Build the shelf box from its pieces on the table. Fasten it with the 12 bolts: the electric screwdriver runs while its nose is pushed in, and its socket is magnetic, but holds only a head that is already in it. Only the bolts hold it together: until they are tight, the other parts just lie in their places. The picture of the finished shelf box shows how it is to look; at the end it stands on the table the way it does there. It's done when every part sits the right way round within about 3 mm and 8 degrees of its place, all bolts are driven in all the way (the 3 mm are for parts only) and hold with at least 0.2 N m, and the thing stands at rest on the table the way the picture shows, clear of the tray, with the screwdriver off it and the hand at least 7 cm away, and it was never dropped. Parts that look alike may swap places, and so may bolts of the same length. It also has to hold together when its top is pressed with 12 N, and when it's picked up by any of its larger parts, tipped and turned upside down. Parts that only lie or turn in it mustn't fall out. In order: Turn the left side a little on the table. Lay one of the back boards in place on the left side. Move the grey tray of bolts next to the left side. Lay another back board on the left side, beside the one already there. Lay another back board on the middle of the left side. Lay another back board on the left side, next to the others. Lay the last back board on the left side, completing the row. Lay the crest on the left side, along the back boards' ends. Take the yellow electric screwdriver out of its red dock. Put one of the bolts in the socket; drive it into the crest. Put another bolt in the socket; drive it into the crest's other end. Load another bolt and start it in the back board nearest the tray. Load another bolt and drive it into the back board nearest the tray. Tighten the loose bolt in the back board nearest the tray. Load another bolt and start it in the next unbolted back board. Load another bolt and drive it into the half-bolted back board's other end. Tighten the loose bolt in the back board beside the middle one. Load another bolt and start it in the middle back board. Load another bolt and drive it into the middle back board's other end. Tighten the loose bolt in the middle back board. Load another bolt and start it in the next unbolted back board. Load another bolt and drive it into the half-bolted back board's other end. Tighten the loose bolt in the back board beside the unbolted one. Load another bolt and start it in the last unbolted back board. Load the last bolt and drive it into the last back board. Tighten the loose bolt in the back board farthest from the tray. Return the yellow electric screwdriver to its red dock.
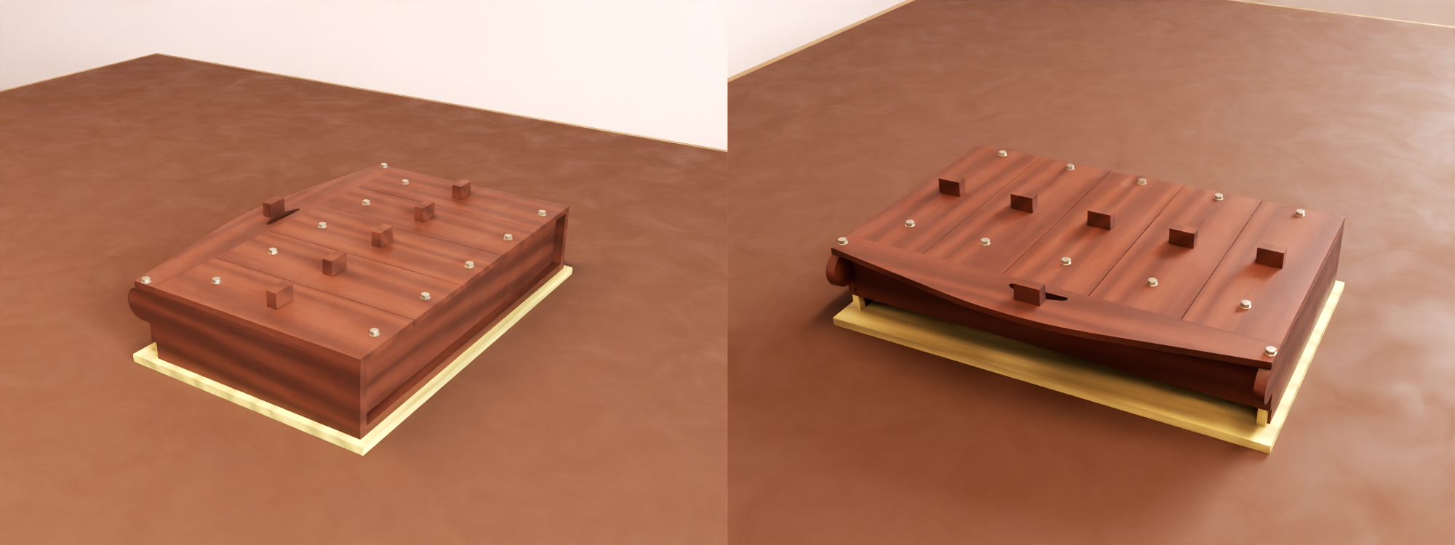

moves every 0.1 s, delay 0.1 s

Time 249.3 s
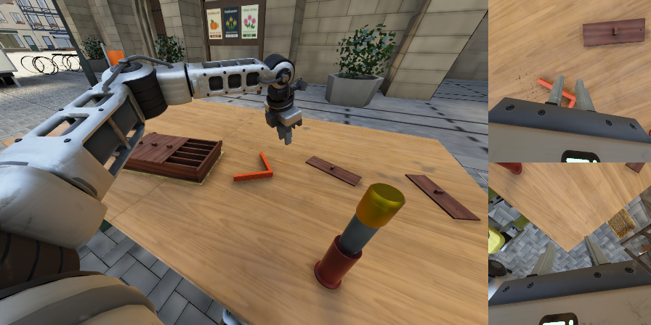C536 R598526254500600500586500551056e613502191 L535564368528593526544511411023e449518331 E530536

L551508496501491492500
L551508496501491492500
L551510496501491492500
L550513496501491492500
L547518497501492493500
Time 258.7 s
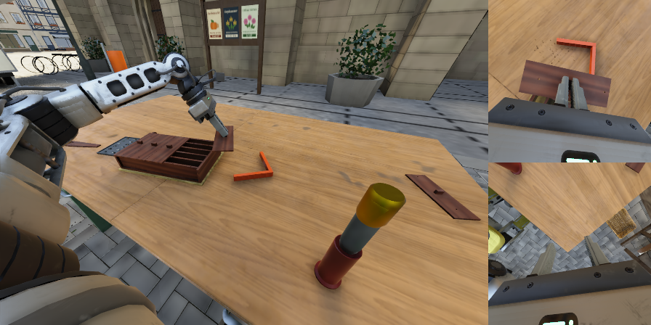C536 R598526254500600500586500551056e613502191 L481559372553585502504500400007e406529317 E530536

L449501505500510500500
L449502504500509501500
L449503503500509501500
L450505503500509500500
L452508503500509500500
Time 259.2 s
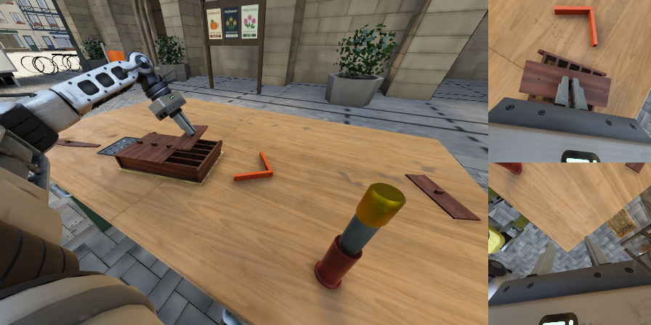C536 R598526254500600500586500551056e613502191 L453560374552585492486499401007e400530313 E530536

L461512502500507501500e498498498
L475515501500504501500
L488513501
L496507501
hold
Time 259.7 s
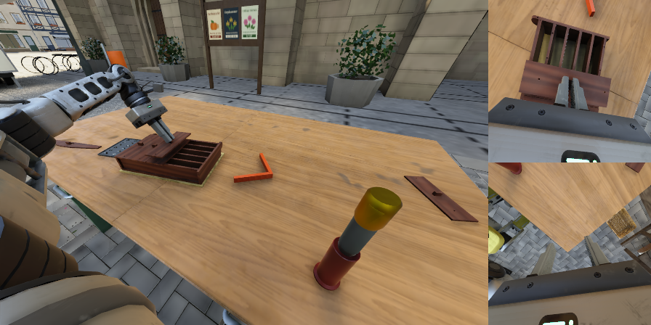C536 R598528254500600500586500551056e614502191 L435568375551585486476499403007e399532312 E530536

hold
hold
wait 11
L501500499
L508501498
L515502496
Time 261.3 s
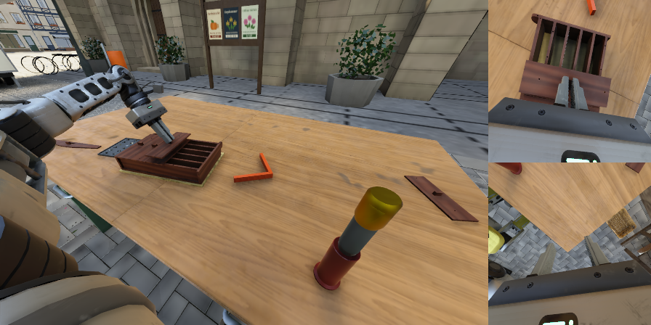C536 R598528254500600500586500551056e614502191 L435568375551585487476499403007e399532312 E530536

L520502495
L521503495
L521504495
L519505495
L513508497
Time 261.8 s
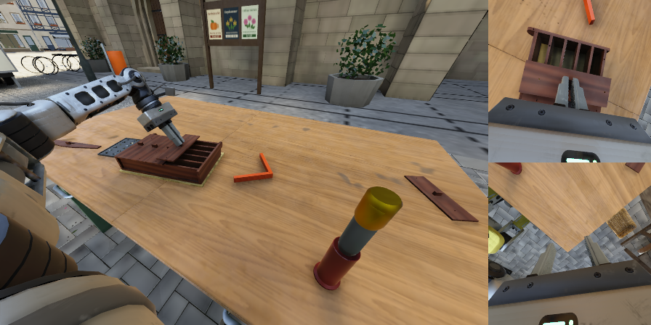C536 R598528254500600500586500551056e614502191 L446570373551585487476499403007e399533311 E530536

L506510498
L502508500
L500505500
L499503500
L498501500
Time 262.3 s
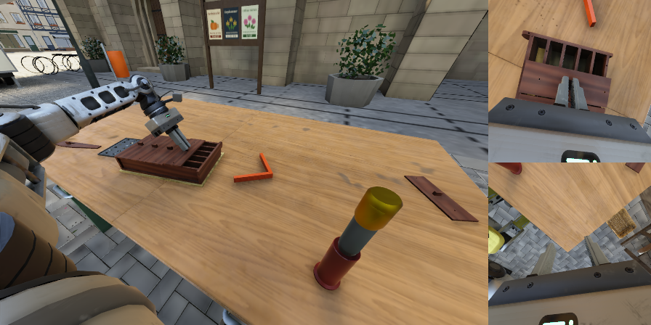C536 R598528254500600500586500551056e614502191 L449574372551585486476499403007e398534311 E530536

L498501501
hold
L499502500
L500502500
hold
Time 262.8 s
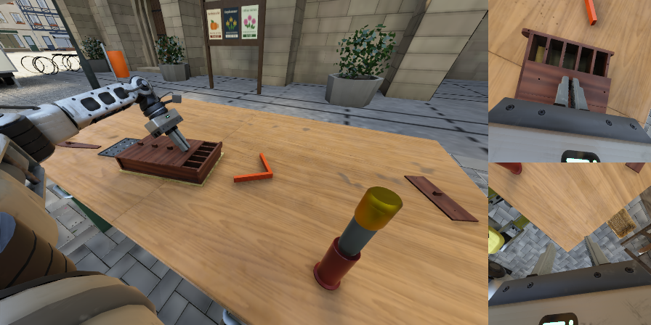C536 R598528254500600500586500551056e614502191 L449574372551585487476499403007e398534311 E530536

L500501500
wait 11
L500501500500500500515
L500501500500500500512
hold
L500500500
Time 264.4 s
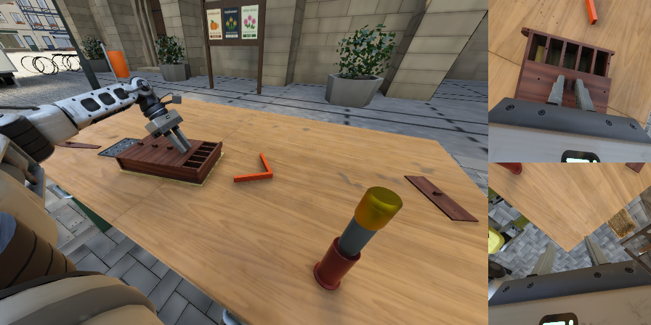C536 R598528254500600500586500551056e614502191 L449575372551585487476500403018e398534311 E530536

hold
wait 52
R505502500500503500500 L500494500
R511504500499506499500 L500488500
R516505499499511498500 L501483498500499501500
R517505499499514497500 L503480495500499503500
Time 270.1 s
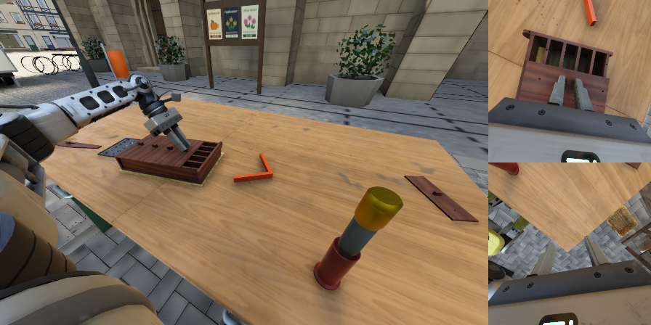C536 R600529254500600499588500547056e614503190 L448572372551585487476500403019e398534311 E530536

R517505499499516496500 L504477492500498505500
R517506499499518496500 L505476489500498507500
R518505499499518496500 L506476486500497508500
R519505499499518496500 L508476483500497508500
R519506498499518496500 L510477481500497508500
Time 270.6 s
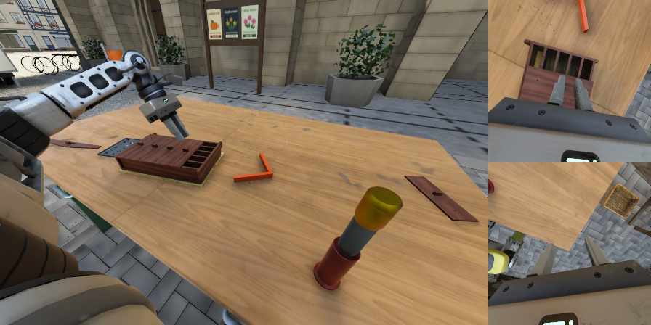C536 R610531254506600496598494518056e615505190 L451560367543590489480498402019e398531311 E530536

R518506498500517496500 L511477480501497508500
R518506498500517495500 L511477479501497508500
R518507498500517495467 L511479478500496508500
R518507499501518495500 L511480478500496508500e504490502
R518507499501518495500e498500499 L510481477501497508500
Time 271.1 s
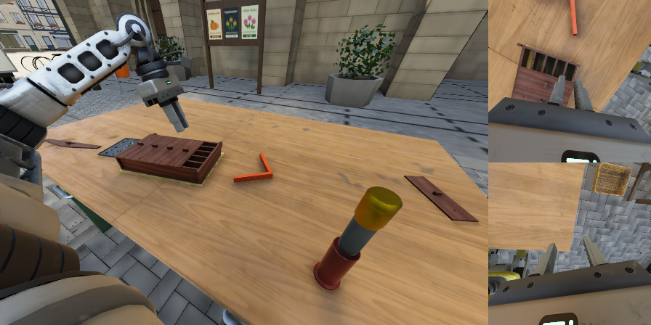C536 R620535253512599492598487485036e615506190 L456548356529595493487496401019e399528311 E530536

R518506499501517495500 L510480476501497508500
R517505499501517495500 L510481477501497508500
R517506499501517495500 L511481477501497508500e507482503
R517507499502517495500 L511482476501497508500e506475499
R518507499502517494500 L510484476501496507500e505473496
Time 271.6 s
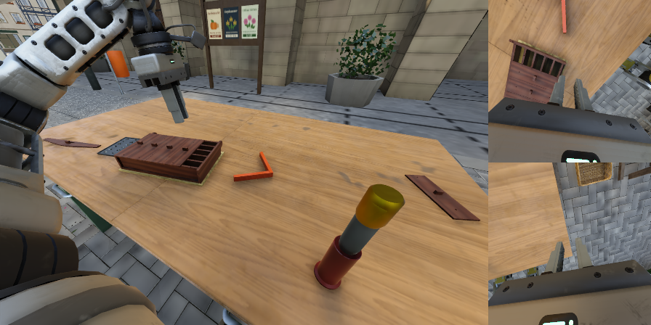C536 R629538252518598489586479454023e615506190 L462536343514599497494498400019e402521313 E530536

R518507499502517494500 L509486478501496507500e506474495
R517506500502517494500 L508486481501497506500e507476496
R517506499502517494500 L507488483501498505500e506480496
R517506499503517494500 L506491486500499504500
R517508499503517494500 L505493489500499502500
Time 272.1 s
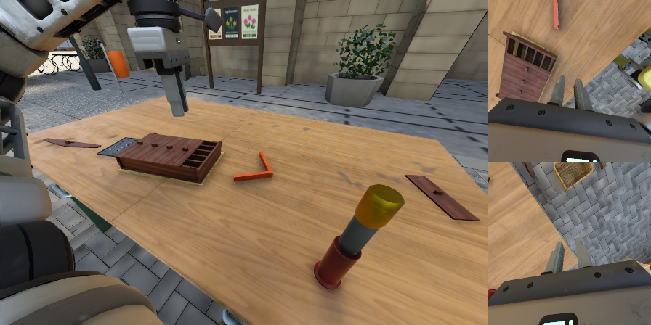C536 R639541252525596486564473428023e615507191 L466528332502600500500500400019e406507311 E530536

R517508498503517494500 L504496494
R517507498503516494500 L502499497500500500500
R517508498503516494500
R517509498504516493500
R517509499504516493500 L500500501
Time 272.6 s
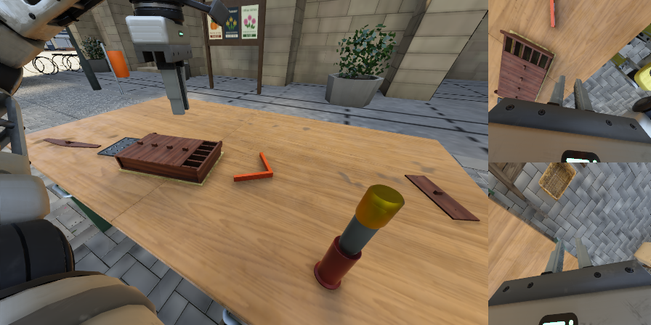C536 R649545251530594482535472411023e616508192 L468526329500600500501500400019e407505311 E530536

R517509499504517493500
R516509500504516493500
R515509499504516493500
R515510499505516493500
R515510500505516493500
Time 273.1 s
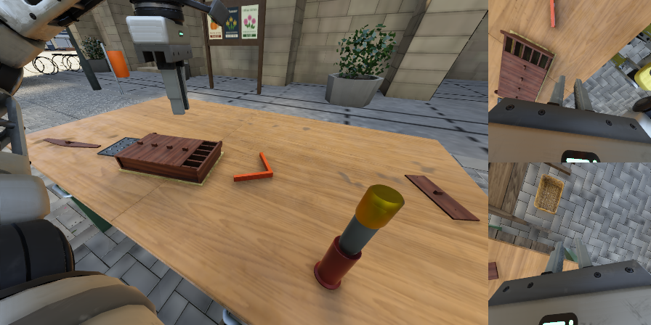C536 R658550251536591479502476403023e617510193 L468526329500600500501500400019e407505311 E530536

R515511500505516493500
R514511500505515492500
R512512499505515492500
R512513499506515492500e503509502
R510514500506515493500
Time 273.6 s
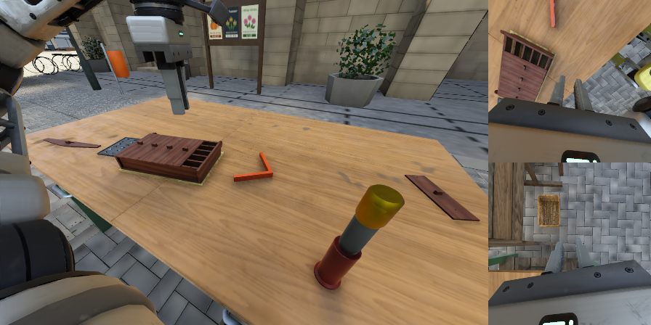C536 R666556250542587476470488405023e618512196 L468526329500600500501500400019e407505311 E530536

R509514500506513494500e503511502
R506514500504509495500 Le499497498
R504514500502505497500
R502509501501502499500
hold
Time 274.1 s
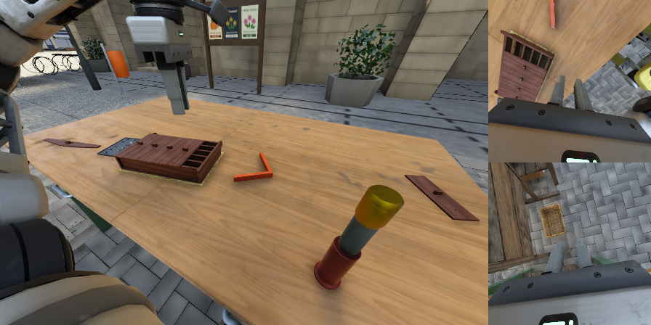C536 R670564250546585474451500413023e619516197 L468527329500600500501500400019e407504311 E530536

hold
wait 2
B500500501
R499500504 L497500499 B497500509
R497500514500498500500 L491500498500498500500e493501493 B493500523
R493499527500495499500 L482500496500495500500e486500486 B488500539
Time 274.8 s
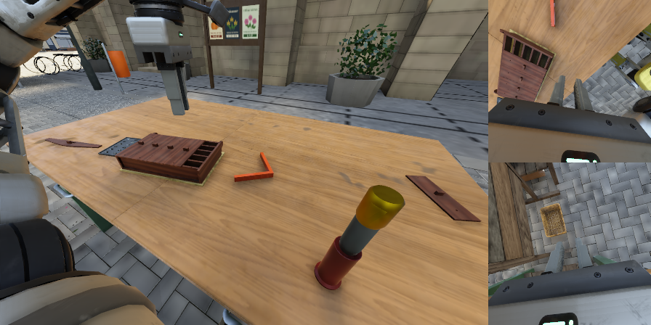C536 R670565251546585474450500413023e619516197 L468527329499600500501500400019e406505310 E530536

R491499535500494499500 L477500494500494500500e482500482 B484499552
R491499536500494500500 L477499493500494500500e482500482 B480499562
R492500531500495500500 L481499493500495500500e485500483 B478499568
R493500523500496500500 L486500495500496500500e489500487 B478499570
R495500513 L492500497 B479498569
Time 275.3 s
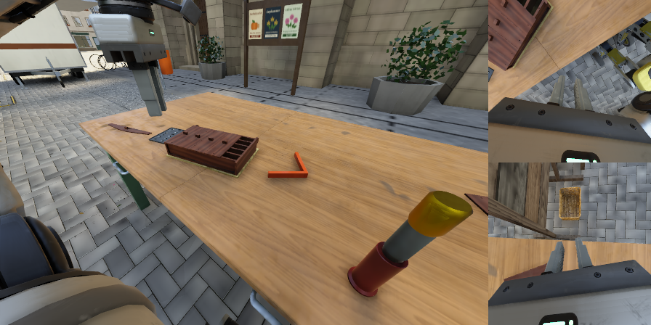C536 R666565268548585478459500409023e619513211 L457526326500600500511500401019e398504302 E530536

R499500503 B481498564
R503501494 L504500501500501501500 B483499555
R506500484500502500500 L511500504500503500500e508497508 B487500543
R508501474500504500500 L517500505500504500500e513500515 B491500529
R509501466501506500500 L521500507500505500500e516498517 B496500514
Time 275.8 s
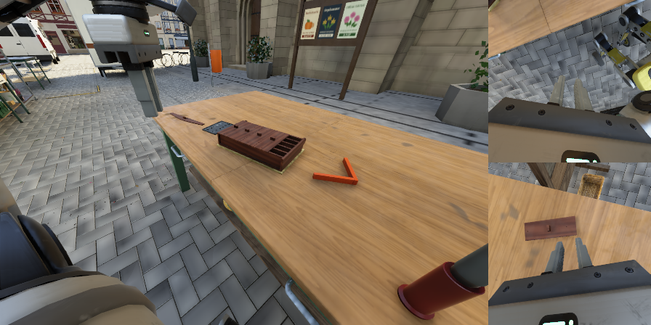C536 R666565268548585478459500409023e619514211 L457526326500600500510500401019e398504302 E530536

R509501466501506500500 L522500506500506500500e516497515 B502500511
R505500480 L513500503 B507500522
R499500505499499500500 L498501500500499500500 B511500536
R495499521499497500500 L487500497500497500500e491503493 B511500540
R497500516 B508500530
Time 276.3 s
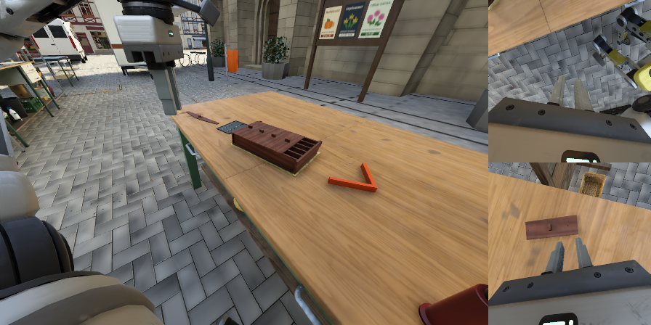C536 R669565257547585476454500411023e619515202 L464526328500600500505500400019e403504307 E530536

R501500493500501500500 L503500501500501500500
R505500473500504500500 L515499504500504500500e512497510
R506501470500505500500 L518499504500504500500
R504500482 L512501503500503500500e510499508
R501499493500501500500 L505500501
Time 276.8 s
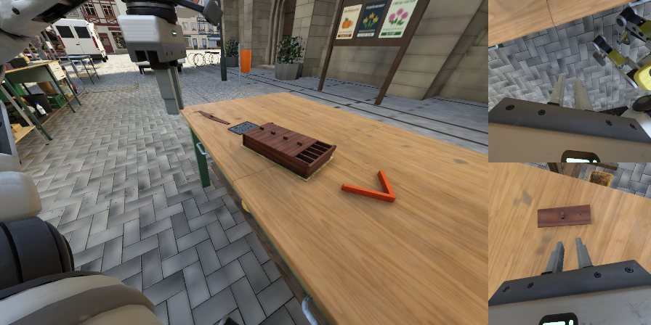C536 R670565253546585474451500413023e619516199 L466526329500600500502500400019e405503309 E530536

hold
R500500499
Le501503503
R501500499 L501501500
hold
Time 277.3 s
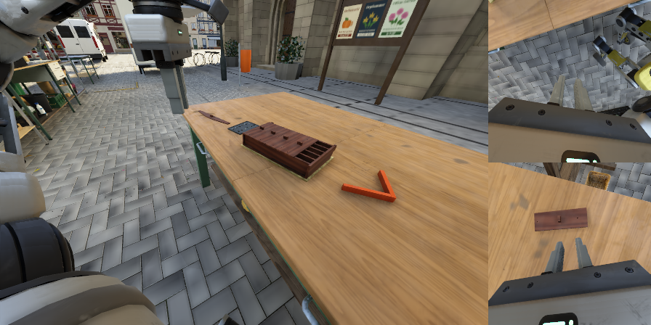C536 R670565251546585474451500413023e620517197 L468526329500600500501500400019e407504310 E530536

R500500500 L500500500
E491498
E467494
E434488
E401482
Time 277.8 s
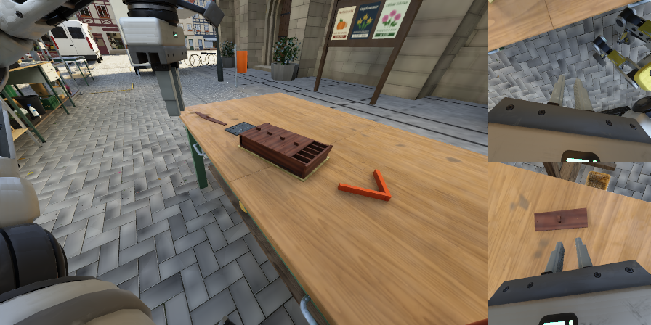C536 R669565257547585475454500411023e621517202 L464527327500600500505500400019e403504306 E527535

E378477
E369475
E375476
E396480
E430487
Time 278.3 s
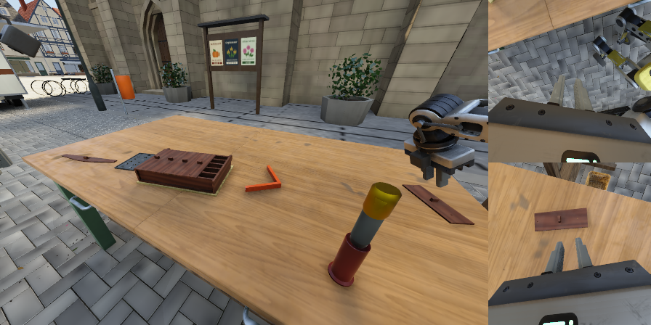C529 R621567350553585507514500401023e614519277 L413529289500600500561500421019e376507237 E492529

hold
hold
hold
hold
hold
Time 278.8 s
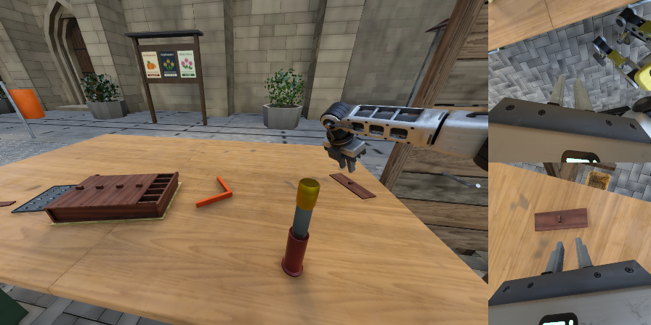C526 R588568376549585519537500407023e598520303 L401530267500600500579500438019e377508207 E478526

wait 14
R504497503500501500500
R510494507500502500500
R518499513500503500500
R524508519500504500500
R527516522500505500500
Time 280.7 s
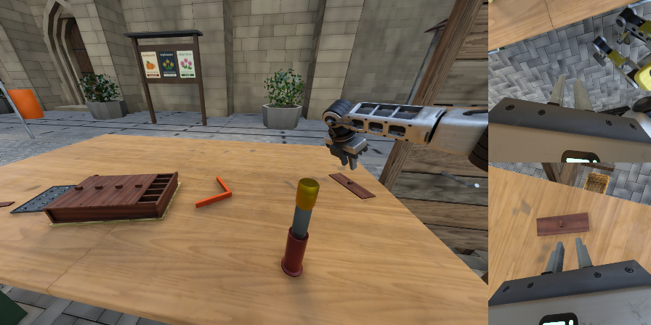C526 R592567379550585518534500406023e597520304 L401530267500600500579500438019e377508207 E478526

R527521521501506500500
R525523518501506500500
R522523516500505500500
R514519511500503500500
R507515506
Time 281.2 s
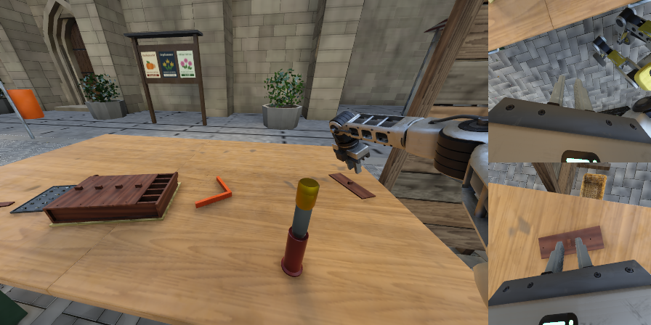C526 R606578389551585512524499403023e590525311 L401530267500600500579500438019e377508207 E478526

R502509503
hold
hold
hold
hold
hold
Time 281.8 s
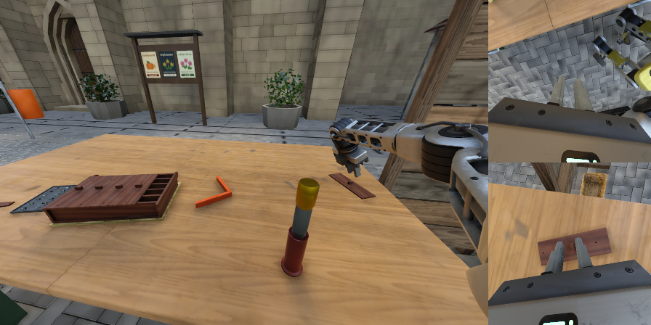C526 R608582391551585512524500403023e588527313 L401530267500600500579500438019e377508207 E478526

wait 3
R500501500
R500508499
R500515499
R500518500
R500517500
R500514500
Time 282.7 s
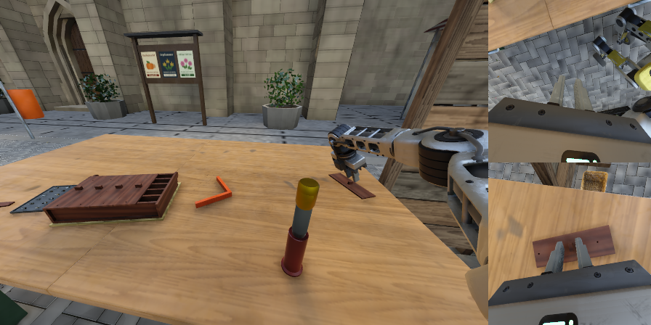C526 R608588391551585512524500403023e588529313 L401530267500600500579500438019e377508207 E478526

R501511500
R500506500
hold
R500500500
R501500500500501500477
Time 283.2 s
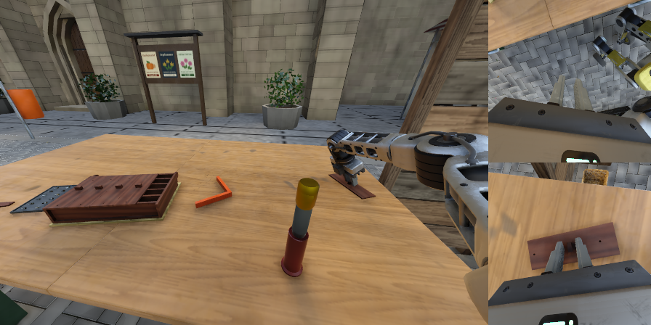C526 R608592391551585512524500403023e588531313 L401530267500600500579500438019e377508207 E478526

R500500500
hold
hold
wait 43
R500496501500499500500
R499486501
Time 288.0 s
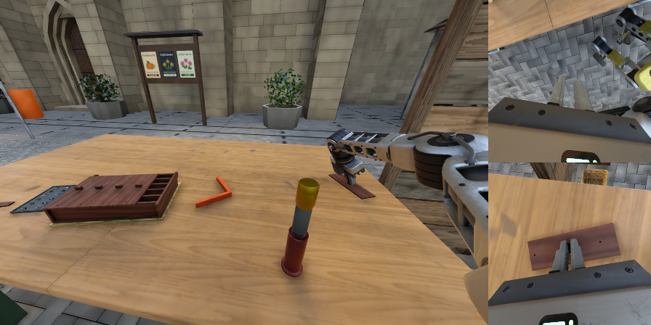C526 R608592391552585512523500403007e587531313 L401530267500600500579500438019e377508207 E478526

R498479504500496500500
R497478508500490500500
R496480511500485500500
R494482513500482500500
R492483513500482500500
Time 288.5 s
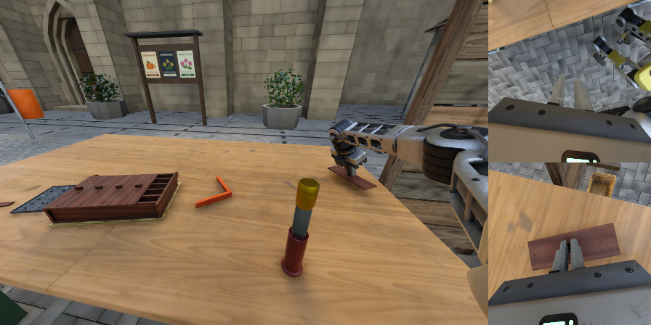C526 R607583394549585519536500407007e589528312 L401530267500600500579500438019e377508207 E478526

R489483512501482500500
R488483511501481500500
R487484510500481500500
R485485509500482500500
R484486507500482500500
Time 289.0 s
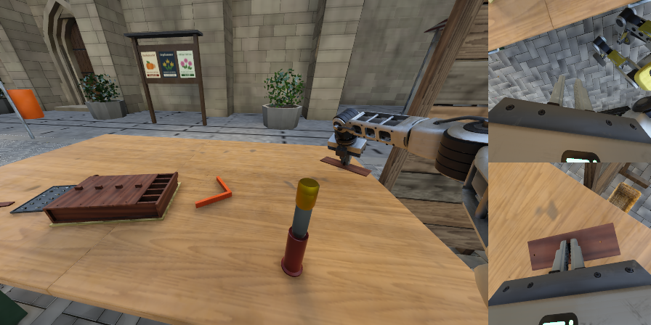C526 R601574400540585535566500425007e592525310 L401530267500600500579500438019e377508207 E478526

R484486506500482500500
R483485505500482500500
R481485503500482500500
R480486502500482500500
R480486502500482501500
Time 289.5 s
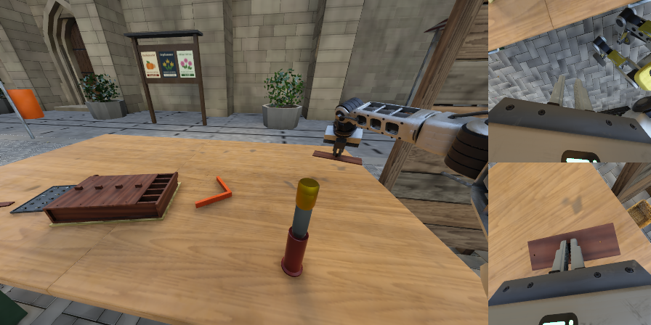C526 R591566403526585546588499452007e594523307 L401530267500600500579500438019e377508207 E478526

R480486501500481501500
R479485499500481500500
R478486497500482500500
R477486496500482500500
R478487494500482500500
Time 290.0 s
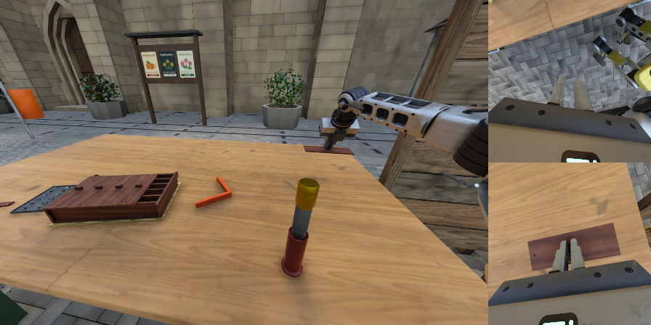C526 R580558403508585552599500485007e596522306 L401530267500600500579500438019e377508207 E478526

R478487493500482500500
R478487491500482500500
R478486490500481500500
R478486490500481500500
R478487489500482501500
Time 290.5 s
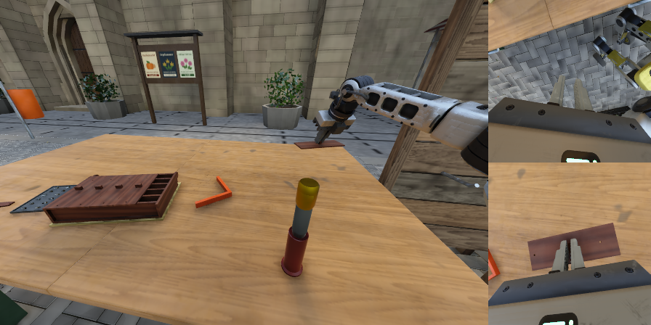C526 R568551398490585552598499520007e597521304 L401530267500600500579500438019e377508207 E478526

R478488487499482500500
R479487486499482500500e500494498
R479486485500481500500
R481487483500481500500
R482488482500482500500 L500500500
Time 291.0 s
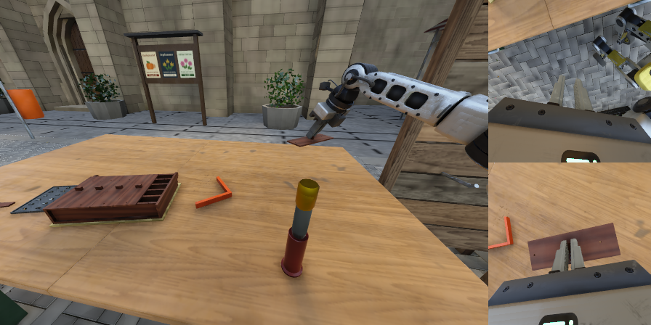C526 R556544391473585545585500552007e597520304 L401531267500600500579500438019e377508207 E478526

R482487481500482500500
R483486481500482500500
R484487481499482501500
R485488480499482500500
R486488478500481500500
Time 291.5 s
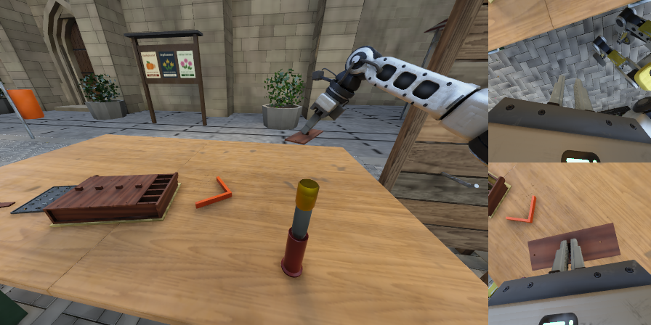C526 R547537381459585533563500578007e597519303 L401531267500600500579500438019e377508207 E478526

R486488476500481500500
R487488475500482500500
R487488476500482500500
R489488476499482500500
R491488476499482500500
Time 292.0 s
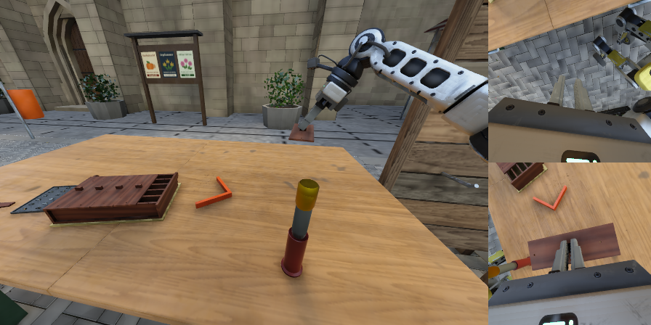C526 R539530368451585517532499595007e597518303 L401531267500600500579500438019e377508207 E478526

R492488475500481500500
R494488474500481500500e498494498
R495488474500482500500
R496488475500482500500
R497489477499482500500
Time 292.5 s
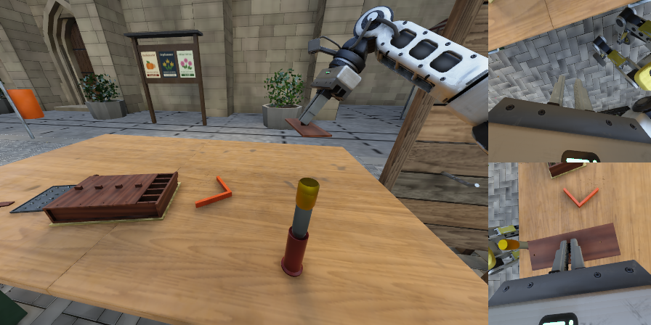C526 R536523354448585499498500600007e596515303 L401530267500600500579500438019e377508207 E478526

R499489478499483500500
R497489481500486500500
R494489486500492500500
R493492491
R496496496
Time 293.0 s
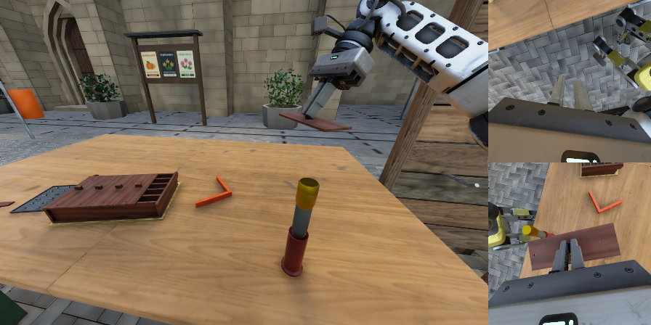C526 R534517344450585485471500596007e594512304 L401530267500600500579500438019e377508207 E478526

hold
hold
hold
hold
R499500500500499500500 L499500499 B496500505
R494500502500498500500 L497500495500499500500 B487500517
